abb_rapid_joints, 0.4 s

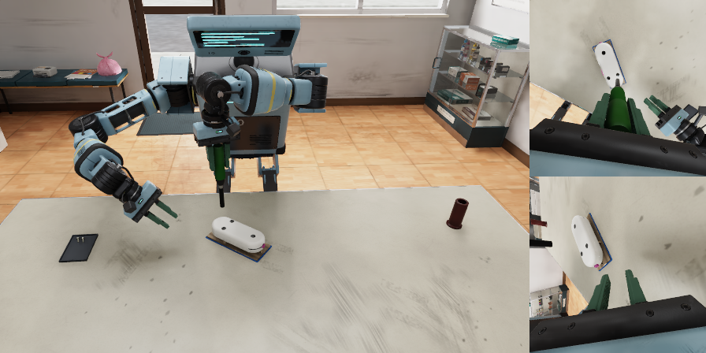R joints 93 59 -68 95 -65 68 -3, 526 -236 86, 0 68 -73, 46 -64 -61, 28. L joints 137 -6 -86 58 103 -101 86, 536 -75 279, 1 1 -100, 34 -94 0, 30. Torso joints 357. Camera 1402 -4 785, -84 5 -54, 6 100 0
T_ROB_R: MoveAbsJ [93.4,58.9,-68.0,94.7,-65.5,67.5,-2.7], vmax, fine, tool0;
T_ROB_R: g_MoveTo 27.8;
T_ROB_L: MoveAbsJ [137.4,-6.1,-86.1,58.1,102.9,-100.6,85.8], vmax, fine, tool0;
T_ROB_L: g_MoveTo 29.7;
Set_torso [357.2];

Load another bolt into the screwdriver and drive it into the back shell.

T_ROB_R: MoveAbsJ [97.9,62.7,-73.3,94.3,-68.0,70.2,21.2], vmax, fine, tool0;
T_ROB_L: MoveAbsJ [137.4,-6.1,-86.0,58.1,103.0,-100.6,85.8], vmax, fine, tool0;
T_ROB_L: g_MoveTo 0.2;
